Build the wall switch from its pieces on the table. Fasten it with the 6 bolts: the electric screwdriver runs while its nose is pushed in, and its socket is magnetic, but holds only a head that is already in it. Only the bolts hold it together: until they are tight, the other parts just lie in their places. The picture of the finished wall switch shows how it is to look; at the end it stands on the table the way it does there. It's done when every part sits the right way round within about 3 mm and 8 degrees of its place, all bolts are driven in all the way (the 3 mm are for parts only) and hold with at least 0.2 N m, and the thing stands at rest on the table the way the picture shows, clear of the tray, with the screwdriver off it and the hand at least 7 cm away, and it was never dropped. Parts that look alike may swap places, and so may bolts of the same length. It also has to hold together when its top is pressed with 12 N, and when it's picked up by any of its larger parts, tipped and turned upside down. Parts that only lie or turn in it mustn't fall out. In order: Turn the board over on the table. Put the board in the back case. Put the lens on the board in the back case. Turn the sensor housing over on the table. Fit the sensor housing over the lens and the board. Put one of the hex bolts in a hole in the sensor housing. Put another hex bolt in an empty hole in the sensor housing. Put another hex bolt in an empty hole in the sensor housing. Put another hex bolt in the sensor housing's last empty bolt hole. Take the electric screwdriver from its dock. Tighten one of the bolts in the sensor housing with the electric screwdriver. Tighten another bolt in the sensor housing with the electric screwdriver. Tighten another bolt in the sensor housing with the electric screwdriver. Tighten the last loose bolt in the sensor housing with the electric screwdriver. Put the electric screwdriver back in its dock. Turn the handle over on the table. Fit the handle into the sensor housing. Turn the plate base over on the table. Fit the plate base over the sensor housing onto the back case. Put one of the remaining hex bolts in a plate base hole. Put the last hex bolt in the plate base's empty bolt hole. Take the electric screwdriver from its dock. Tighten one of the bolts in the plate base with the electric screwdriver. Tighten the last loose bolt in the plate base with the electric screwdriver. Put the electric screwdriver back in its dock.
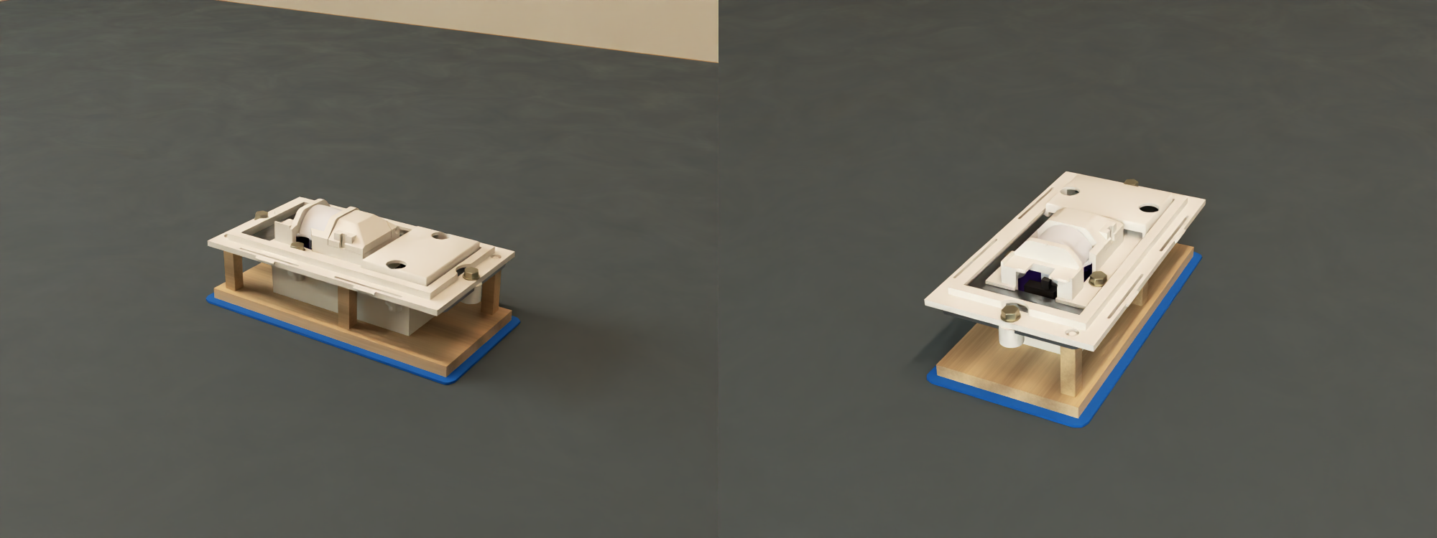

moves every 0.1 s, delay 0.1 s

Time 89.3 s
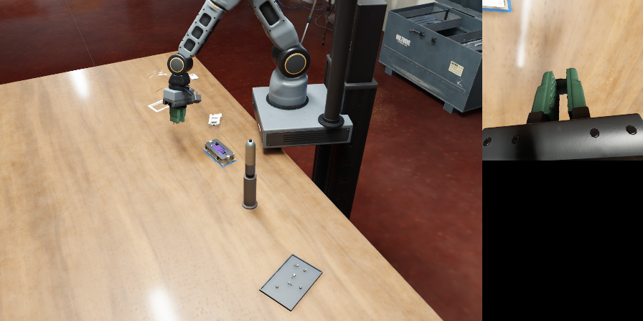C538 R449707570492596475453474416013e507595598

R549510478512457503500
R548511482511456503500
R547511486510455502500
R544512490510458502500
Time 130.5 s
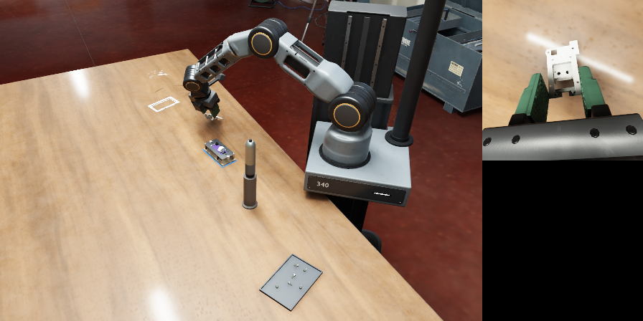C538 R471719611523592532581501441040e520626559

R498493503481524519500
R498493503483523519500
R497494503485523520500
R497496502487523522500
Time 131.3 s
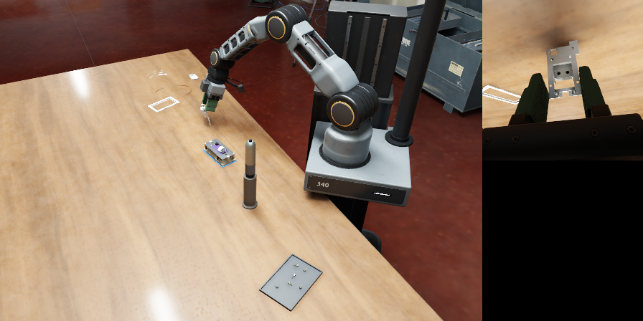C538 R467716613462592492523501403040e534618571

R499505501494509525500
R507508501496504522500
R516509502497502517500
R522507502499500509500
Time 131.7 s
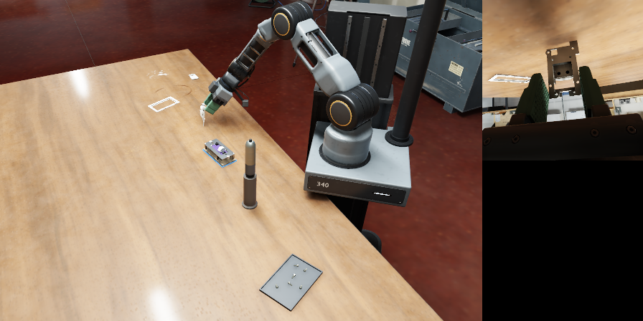C538 R469718614436576490515500401040e537618574

R524506502500500501500
R525508502501500492500
R525510503502500486496
R523511502502500482508
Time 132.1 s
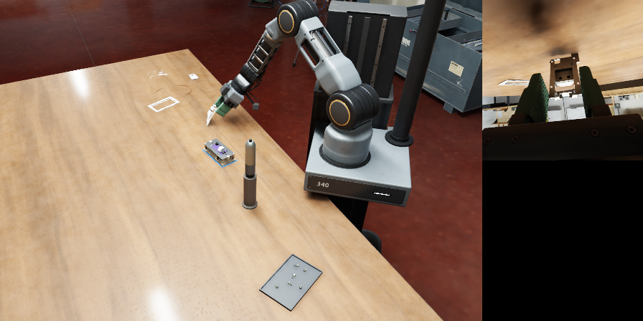C538 R480722615440580491514500401040e542617577

R521512502502500480500
R518513503503500480500
R516514503503500480500
R513514502503500479500
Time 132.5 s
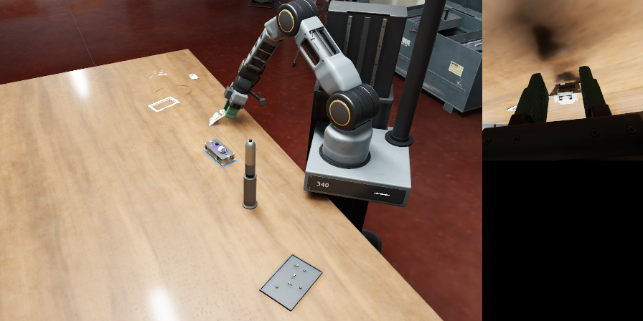C538 R488726616462592494514499401040e541616576

R510514501503500480500
R507512501503500483500
R505510501502500486500
R502507500501500489500
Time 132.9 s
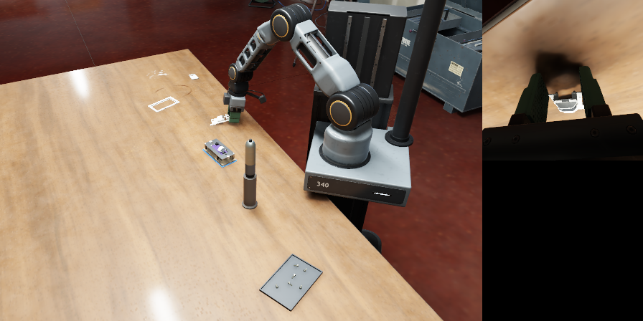C538 R492731617487599498514500401040e537620575

R501505500501500492518
R500502500501500495500
hold
R500500500
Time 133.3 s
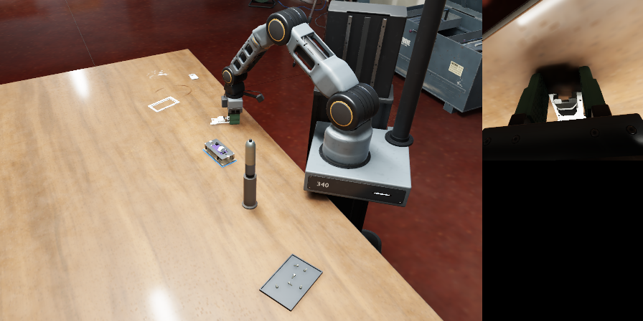C538 R492733617498600499514500401044e534623575

hold
hold
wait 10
R500496500500499500500
R499487500500497500500
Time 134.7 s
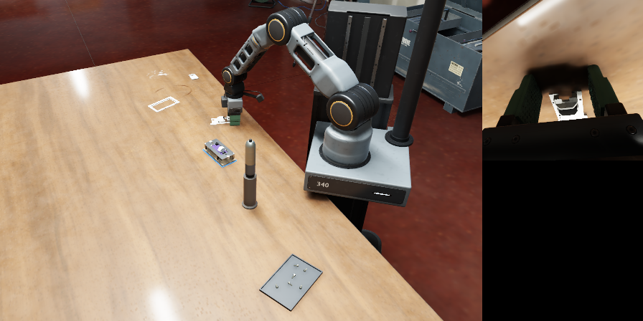C538 R492733617498600499514499401058e534622575

R498477500500490500506
R495468500501476500500
R492465501501465500500
R490469501501460499500
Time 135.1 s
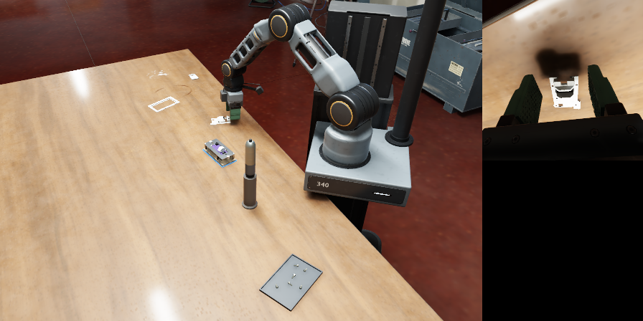C538 R490722617497600499537500407058e536616571

R491478500501459499500
R492486499501458499500
R492492498501458499500
R492501498501458499500
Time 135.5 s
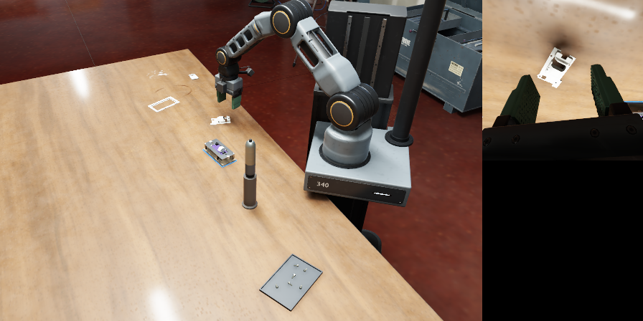C538 R487714617499600499579500439064e536615570

R493508499500460499500
R494513499500465500500
R495515499500472500500
R496514499501479500500
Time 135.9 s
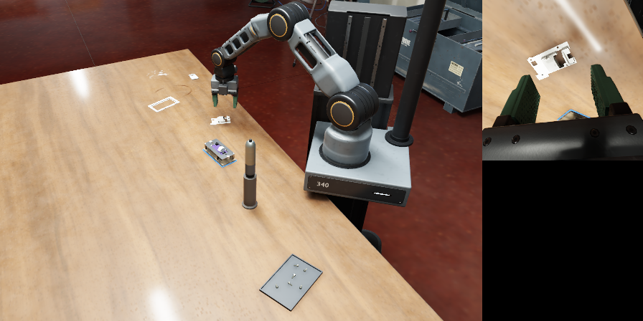C538 R484717617501600499600499492064e534618570

R497510499501487500500
R499504499500494500500
hold
hold
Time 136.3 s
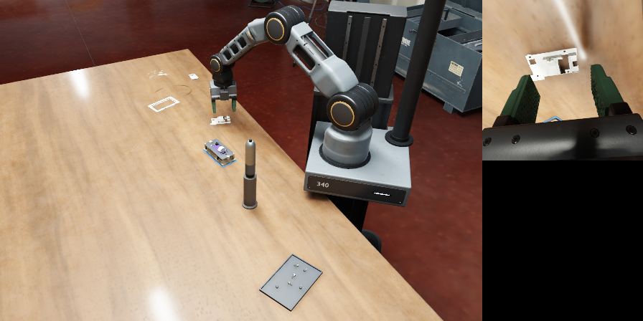C538 R483721616501600500599499515064e532620571

hold
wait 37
R499504499
R498511499500501500500
R498516499
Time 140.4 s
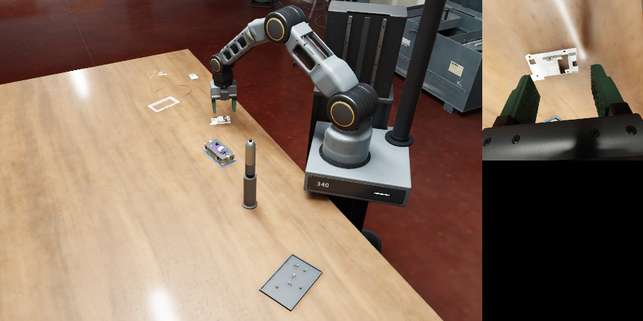C538 R483721616501600500599499514064e532621571

R499518499500501500500
R499518499
R499516500
R500511500
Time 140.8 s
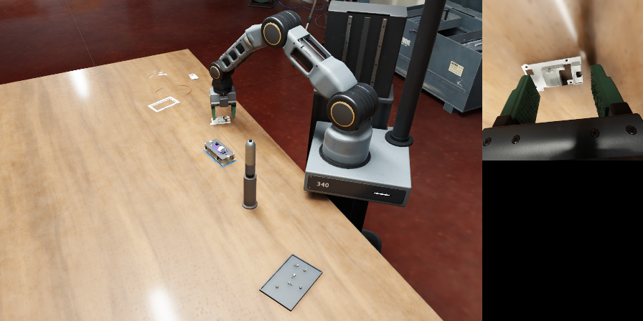C538 R482729616501600500599499513064e530625572

R500505500
R500502500500500500497
hold
hold
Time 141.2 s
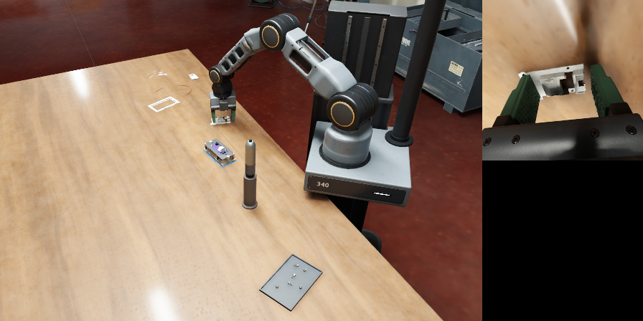C538 R482732616501600500599499513064e529627573

hold
R500500500500500500497
hold
R500500500500500500497
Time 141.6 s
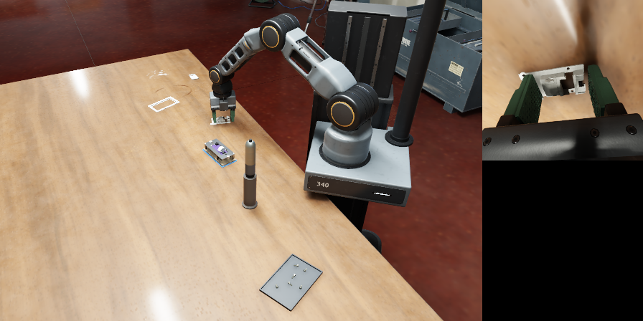C538 R482732616501600500599499513058e529627573

hold
R500500500500500500497
hold
R500500500500500500497
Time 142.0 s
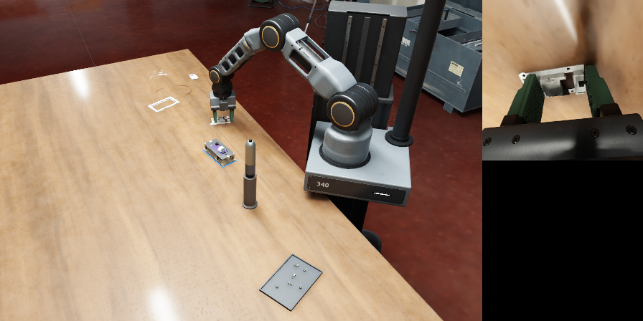C538 R482732616501600500599499513052e529627573

hold
R500500500500500500497
hold
R500500500500500500497
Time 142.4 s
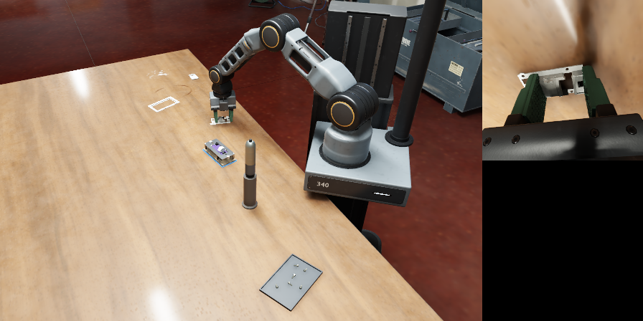C538 R482732616501600499599499513046e529627573

hold
hold
R500500500500500500497
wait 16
R501495499
R501484499
R499473494501503500500
R497465485503509500500
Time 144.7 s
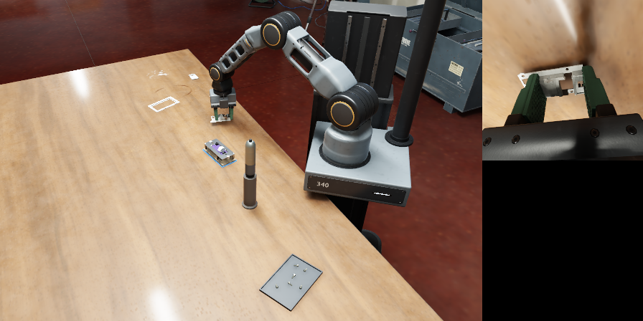C538 R482726615501600500599499511046e530623571

R494465472505516499500
R492470460507522499500
R492478452508527501500
R494484448508530503500
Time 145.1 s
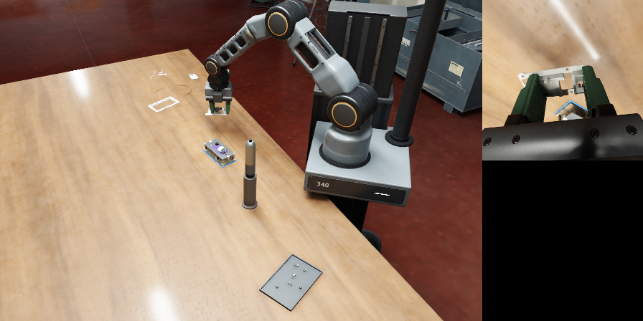C538 R480714603502600508599499487046e532613562

R497489446508530505500
R500494446507529508500
R504497444505529510500
R508500444502527511500
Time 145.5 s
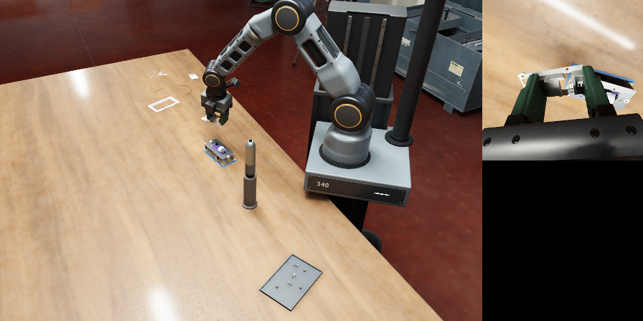C538 R479710580499598520584512447046e535603547

R510506447501525511500
R509515458499519509500
R506522471498513506500
R503522487499507503500
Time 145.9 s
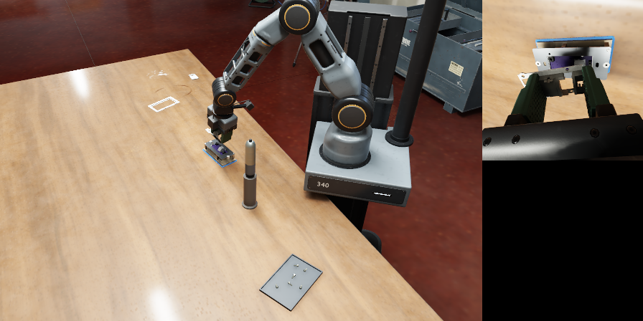C538 R482714560491597523561523424046e537599537

R501517496
R500508500
hold
hold
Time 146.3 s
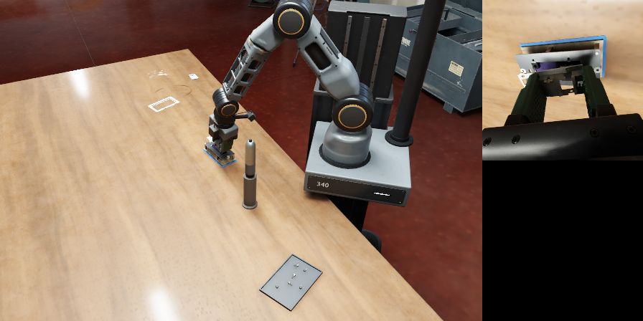C538 R483720558490597523557524422046e534601536

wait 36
R499501500
R498503501
R497505501499500500500
R498505501
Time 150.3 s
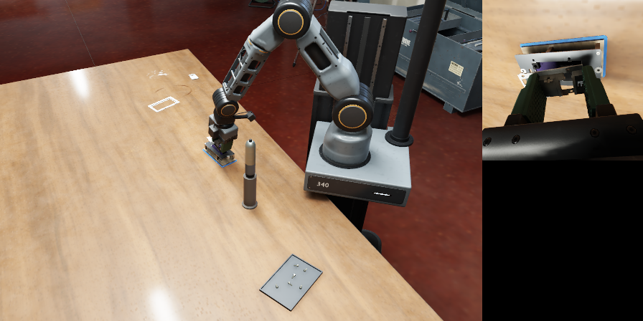C538 R482720558490597523557524422046e533602537

R500505500
R501504500
R500503500
R500502500
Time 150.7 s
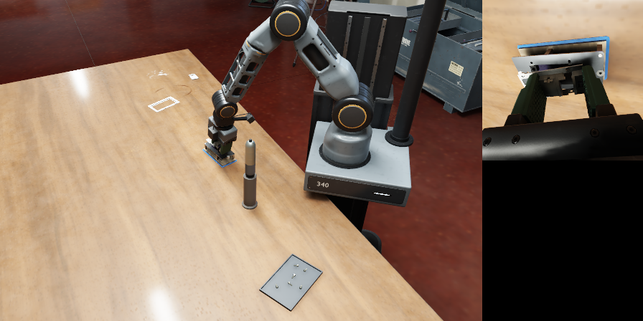C538 R482722558491597522557523421046e531603537

hold
R500501500
R499500501
hold
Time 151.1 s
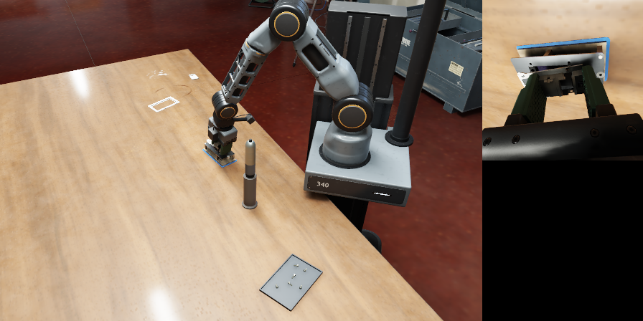C538 R482723558490597522557523422046e531603537

R499500501
R499500501499500498500
R499501501498500497500
R500501501496501495500
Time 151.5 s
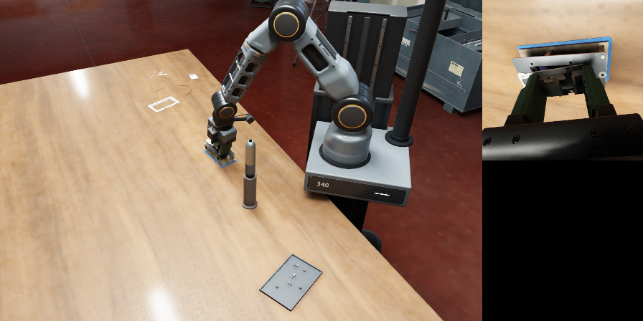C538 R481723559491597521558522421046e531604538

R500501500496501494500
R500500500496500494500
R500501500495500494500
R500501500495500495500
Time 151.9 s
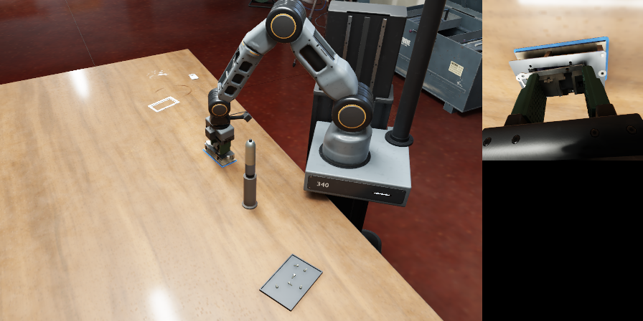C538 R481723559500599515559512420046e529606540

R500501500496500496500
R501500499498500497500
R502500499
R502501500499500500500
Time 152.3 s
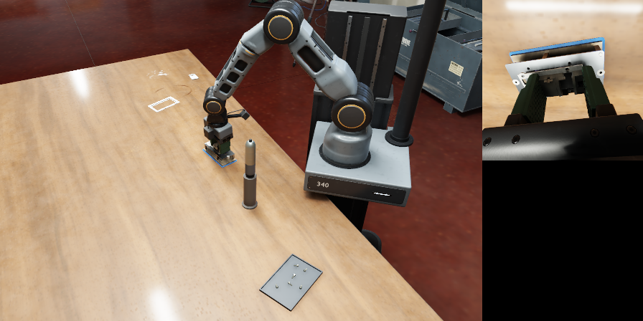C538 R482724559506599510559505419046e528607540

R502501500
hold
R501501500
hold
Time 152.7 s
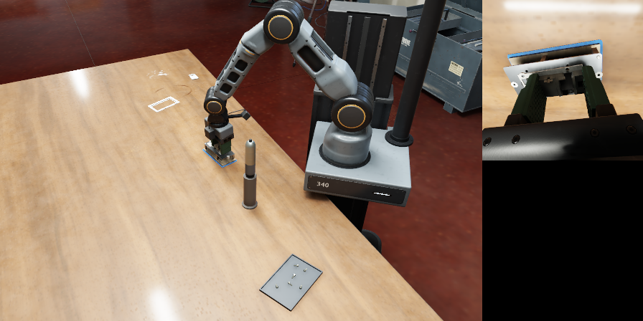C538 R482724559506599510559504419046e528606541

R500501500499500501500
R500501500497500503500
R500501500495500503500
R500501500494500503500
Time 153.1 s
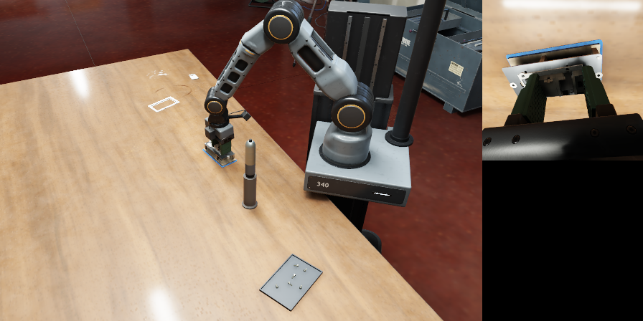C538 R482724559504600508559504419046e528606541

R499501499494499503500
R500501500496500502500
R500501500497500501500
R500501500498500501500
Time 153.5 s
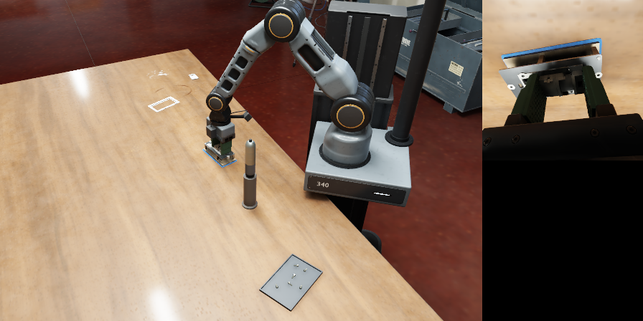C538 R482725559500600500559500419046e529606543

R500502500
hold
R500500500
hold
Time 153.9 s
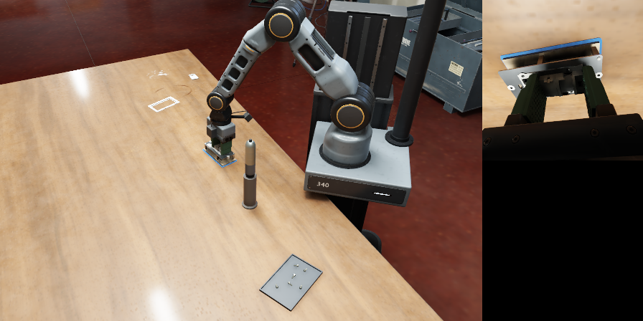C538 R482725559499600498559499419046e529606544

hold
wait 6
R499501499
hold
R501501498
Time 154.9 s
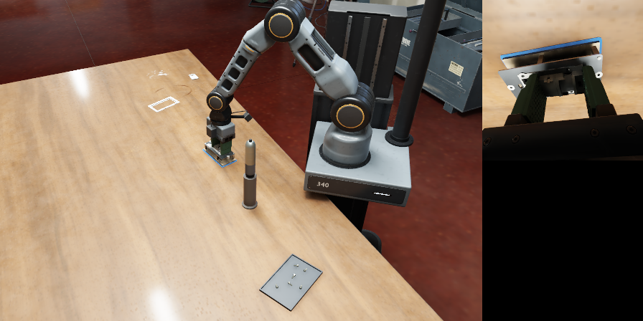C538 R482725558499600498559499419046e529606544

R501501499
R502501500
R502502500
R501502501500500499500
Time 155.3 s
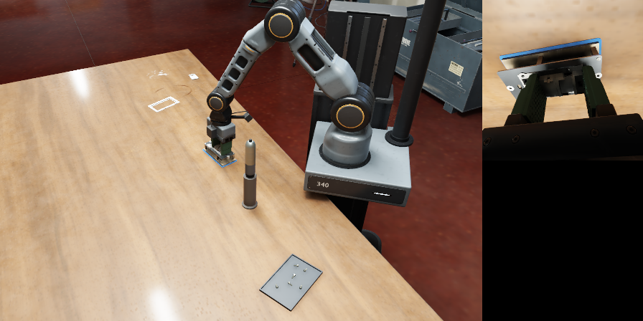C538 R482725558499600498559499419046e529606544

R501501501
R500500501
R499501501
R499501500
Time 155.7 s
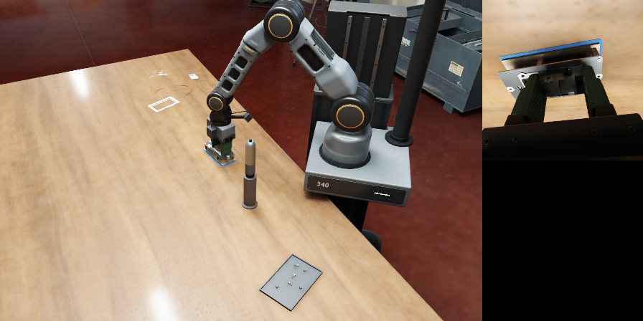C538 R482725559500600498559499420046e529607544

R499501499
hold
R500502499
R501501499
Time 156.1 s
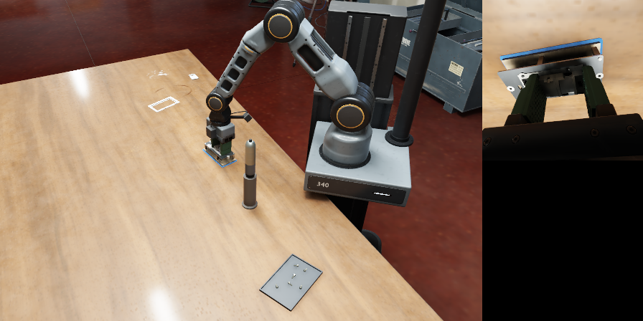C538 R482726559500600499559499419046e529607544

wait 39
R500502500
R500502501
hold
hold
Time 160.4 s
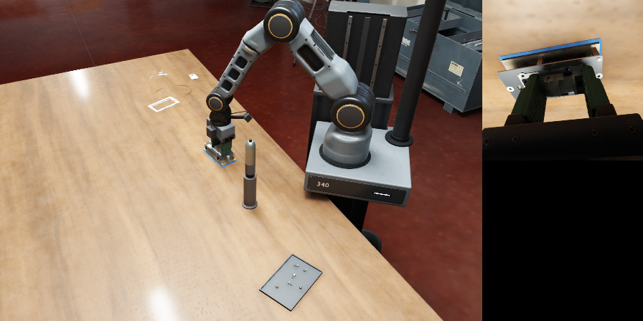C538 R482726559500600499559499419046e529607544

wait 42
R500503500500500500509
R500502500
R500501500500500501500
hold
hold
hold
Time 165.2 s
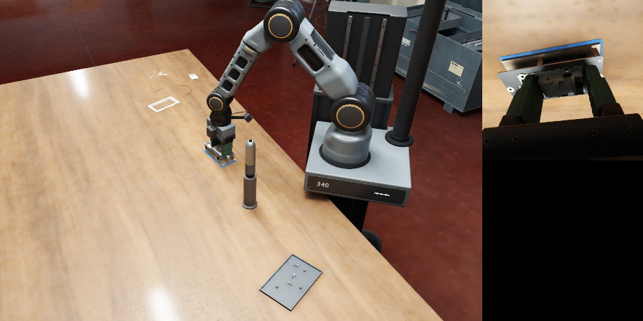C538 R482726559499600499559499419055e529607544

hold
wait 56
R500493500
R500482500
R498470496500499500500
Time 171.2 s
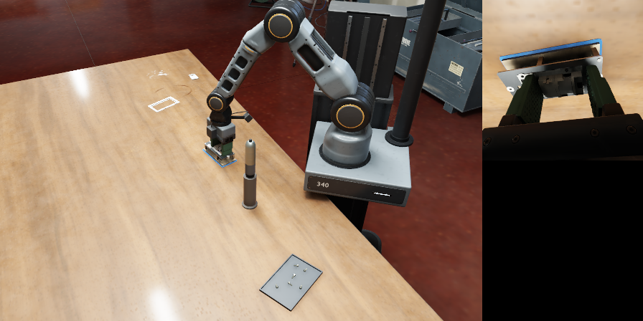C538 R482725559499600499559499419055e529606544

R494460490500497500535
R489455481500494500500
R486455472500491499500
R485457466500489499500
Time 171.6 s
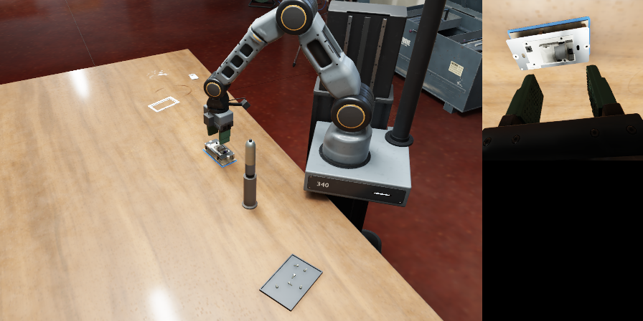C538 R480709555499600499563500422055e537599539

R486459462500488500500
R490460460499488500500
R493460458499488500500
R497463456500488500500
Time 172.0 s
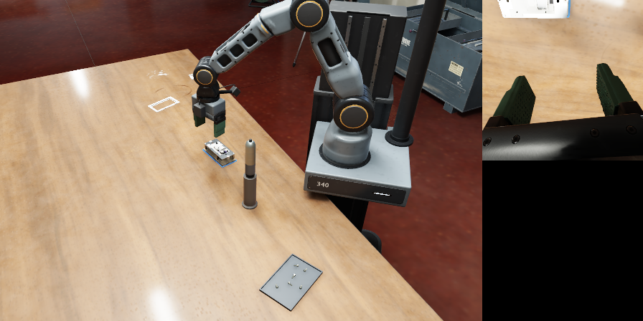C538 R474691539499600499575500434081e544594531

R500465454500487500500
R504469452500487499500
R507473451499486499500
R510477449499485500500
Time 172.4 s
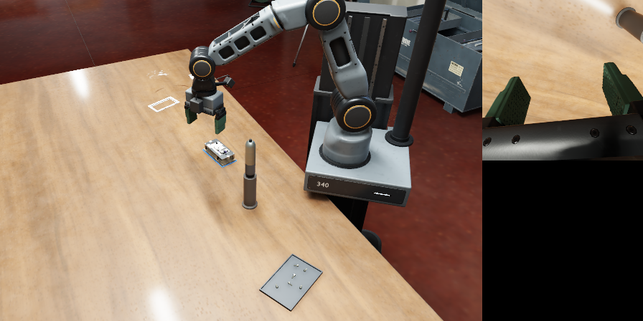C538 R474676520500600499586500449090e551591525

R512481448500485500500
R515487446500485500500
R518492446500484499500
R520498445500484499500
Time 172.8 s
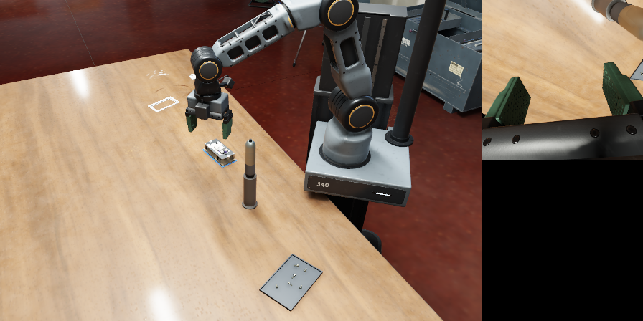C538 R479668498500600500595500468090e556589520

R520504445500484500500
R521512447500484500500
R522518450500485500500
R524524453499486500500
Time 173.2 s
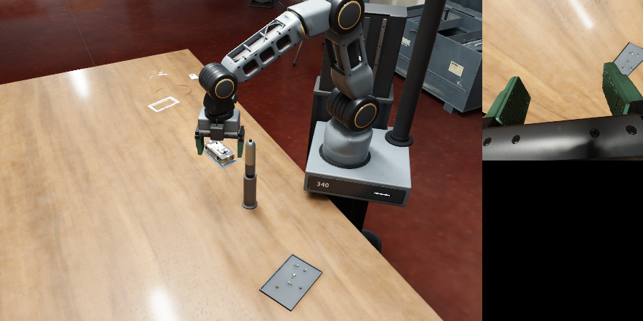C538 R488669475500600501600500492090e557590514

R525529455499486500500
R527532459500487500500
R528534462500487499500
R530537465500487499500
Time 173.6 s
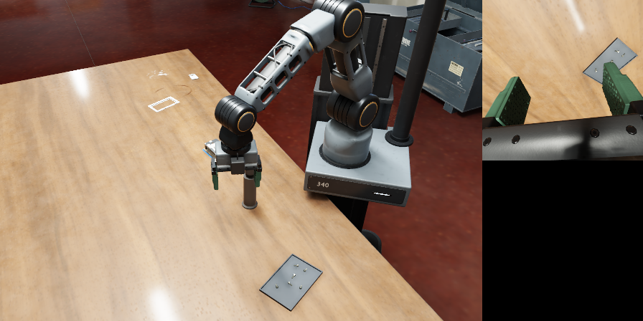C538 R500682454500600501599500515090e555593503

R530540468500488500500
R530542473499489500500
R533544477499489500500
R532542481500490500500
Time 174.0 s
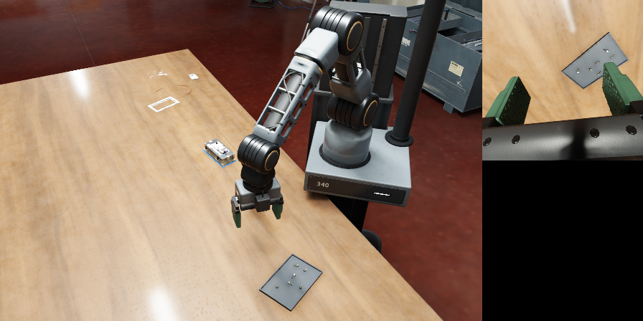C538 R511696442500600502595499530090e554596495

R528537485500492500500
R521529489499494500500
R515520494499496500500
R509512497500497500500
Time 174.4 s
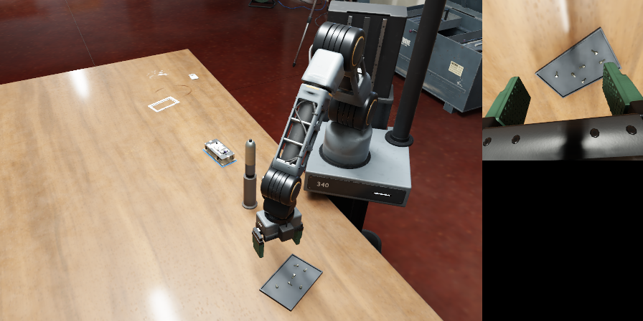C538 R523712435500600501591500543090e554602485

hold
hold
hold
hold
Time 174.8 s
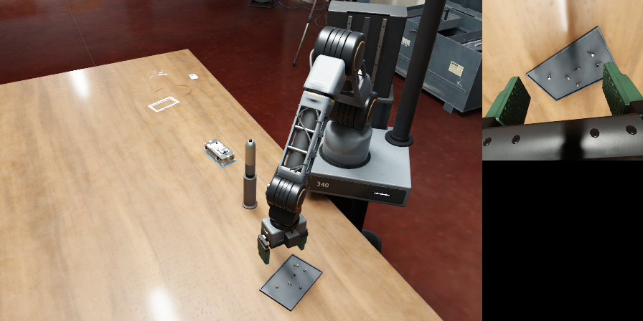C538 R525714435500600502590500544090e554603484

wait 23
R501500500500501500497
R503499502500507497500
R505497503501515494500
R508497505502526490497
